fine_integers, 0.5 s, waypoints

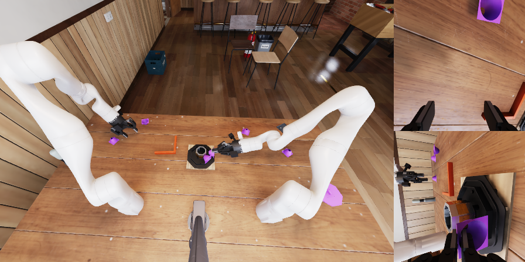R 351 -86 86, -1 92 -40, -1 -40 -92, 5. L 444 444 105, 1 -35 -94, 35 -88 33, 66. Camera -85 4 819, 62 3 -79, 5 -100 0
35054,-8571,8611,-19837,22,140,458,44441,44416,10476,27439,5023,-781,6590

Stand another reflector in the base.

35071,-8591,8621,-19827,35,124,46,43268,54549,9053,27758,13113,-466,6591
